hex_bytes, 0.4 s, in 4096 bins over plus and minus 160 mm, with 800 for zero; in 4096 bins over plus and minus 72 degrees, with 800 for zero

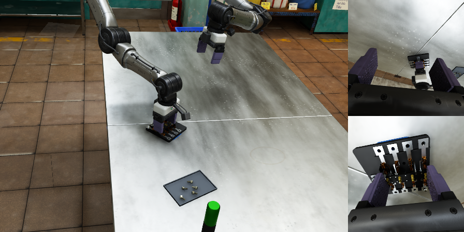R 38 828 1103, -1 100 0, -59 0 -81, 69. L 195 639 1332, -13 99 -7, 49 0 -87, 94. Base. Camera 867, 5 58 81, 100 -9 0

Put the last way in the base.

8008007FC8008087FF1B4800800800800800800007800800800
